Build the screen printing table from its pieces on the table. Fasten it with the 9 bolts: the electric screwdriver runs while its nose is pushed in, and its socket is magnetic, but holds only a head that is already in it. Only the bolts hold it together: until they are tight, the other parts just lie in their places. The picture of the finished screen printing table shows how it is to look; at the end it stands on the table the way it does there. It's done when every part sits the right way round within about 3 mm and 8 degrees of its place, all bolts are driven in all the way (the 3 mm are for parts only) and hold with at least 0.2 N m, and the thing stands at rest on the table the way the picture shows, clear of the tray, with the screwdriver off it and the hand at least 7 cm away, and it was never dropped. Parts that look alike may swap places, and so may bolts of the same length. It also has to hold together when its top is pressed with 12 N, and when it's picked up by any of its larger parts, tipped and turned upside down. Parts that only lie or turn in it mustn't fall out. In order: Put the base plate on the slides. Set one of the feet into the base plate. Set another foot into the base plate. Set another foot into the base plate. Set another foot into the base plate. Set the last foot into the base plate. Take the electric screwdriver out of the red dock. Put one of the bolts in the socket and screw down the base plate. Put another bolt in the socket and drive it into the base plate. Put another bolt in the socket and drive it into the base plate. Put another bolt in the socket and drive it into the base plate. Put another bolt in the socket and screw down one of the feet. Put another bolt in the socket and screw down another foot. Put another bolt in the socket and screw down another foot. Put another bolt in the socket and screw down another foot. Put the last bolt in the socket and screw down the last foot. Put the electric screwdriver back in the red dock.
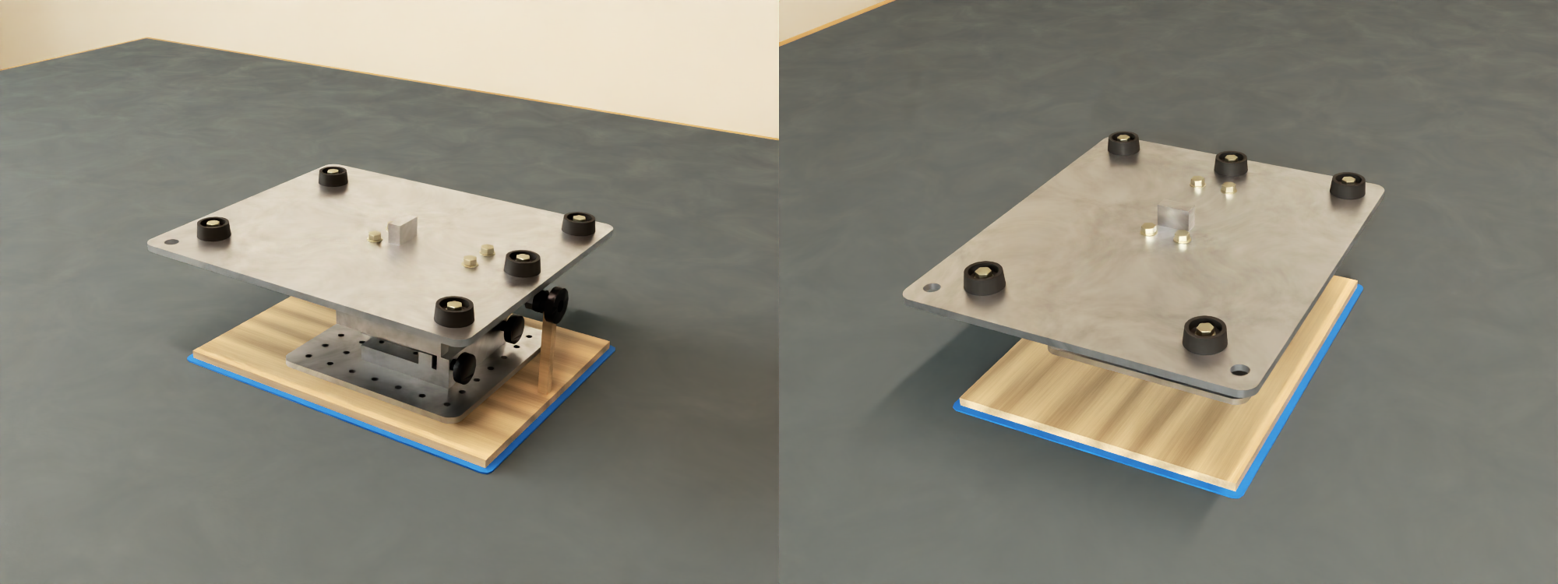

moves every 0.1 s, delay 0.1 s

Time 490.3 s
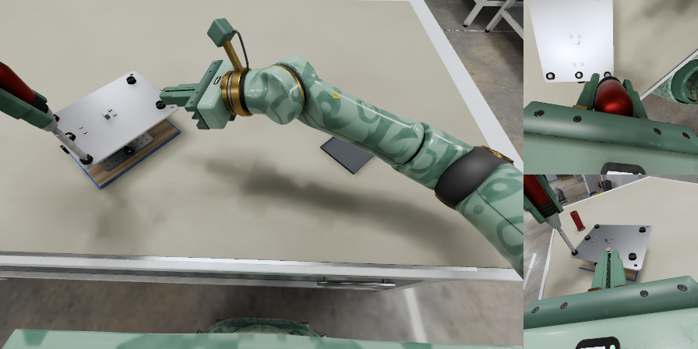C559 R448573335407528524524497597003e571576296 L420567316526595515550500413036e362538255

hold
hold
hold
hold
hold
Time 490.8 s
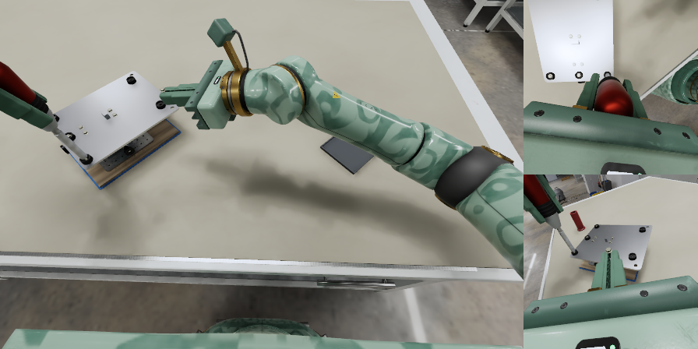C559 R448573335407528524524497597003e571576296 L420567316526595515550500413036e362538255

hold
hold
hold
hold
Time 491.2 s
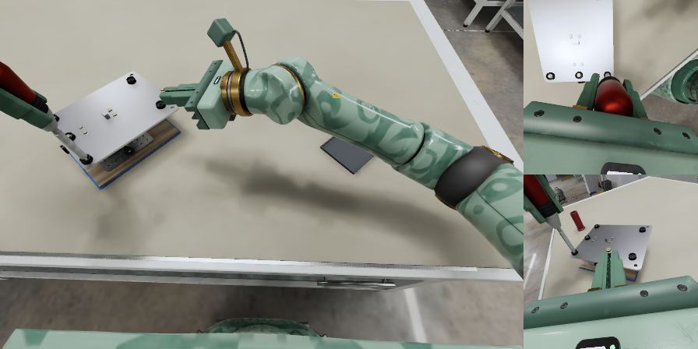C559 R448573335407528524524497597003e571576296 L420567316526595515550500413036e362538255

hold
hold
hold
hold
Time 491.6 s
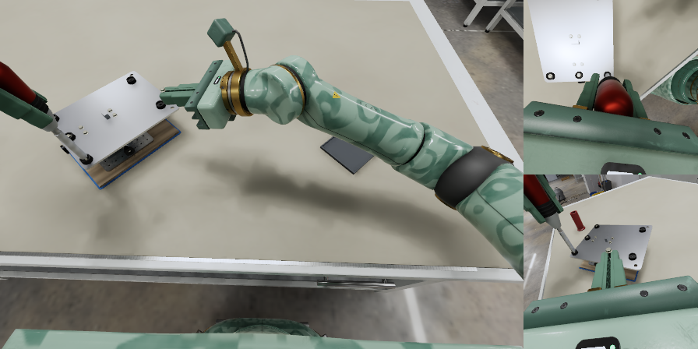C559 R448573335407528524524497597003e571576296 L420567316526595515550500413036e362538255

hold
hold
hold
hold
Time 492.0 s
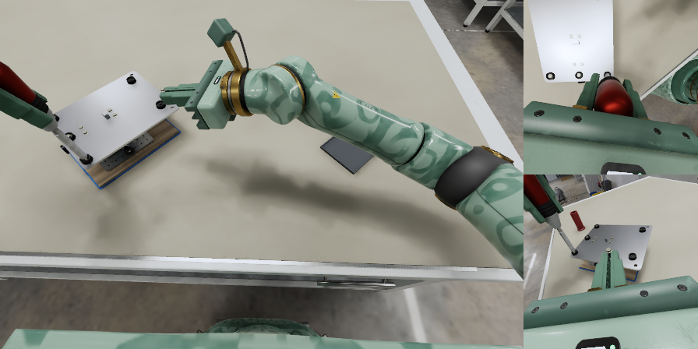C559 R448573335407528524524497597003e571576296 L420567316526595515550500413036e362538255

hold
hold
hold
hold
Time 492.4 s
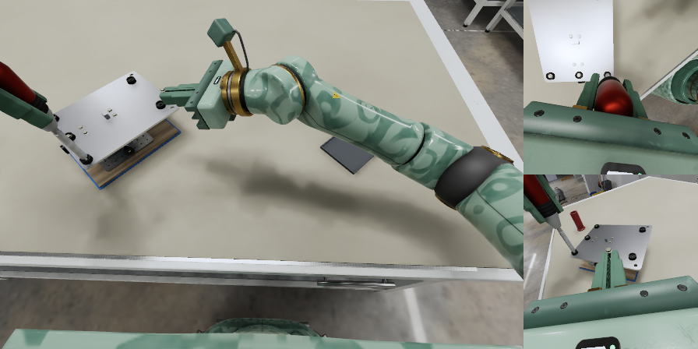C559 R448573335407528524524497597003e571576296 L420567316526595515550500413036e362538255

hold
hold
hold
hold
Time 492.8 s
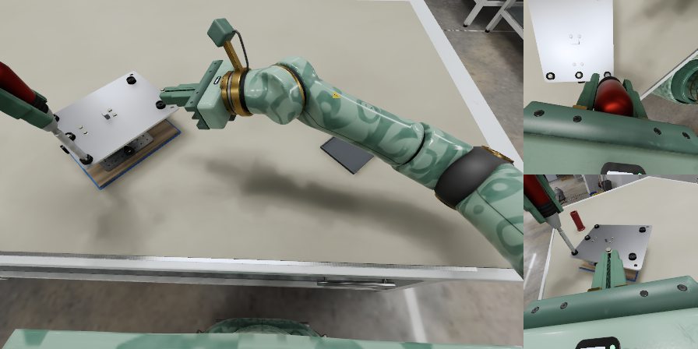C559 R448573335407528524524497597003e571576296 L420567316526595515550500413036e362538255

hold
hold
hold
hold
hold
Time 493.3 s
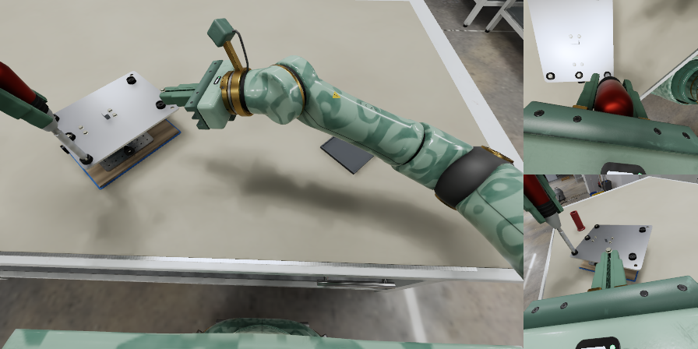C559 R448573335407528524524497597003e571576296 L420567316526595515550500413036e362538255

hold
hold
hold
hold
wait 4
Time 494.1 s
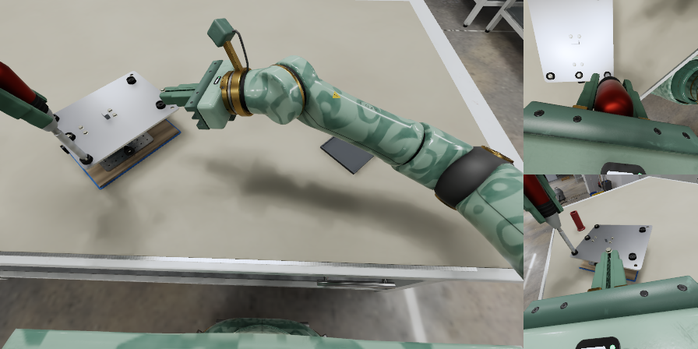C559 R448573335407528524524497597003e571576296 L420567316526595515550500413036e362538255

hold
hold
hold
hold
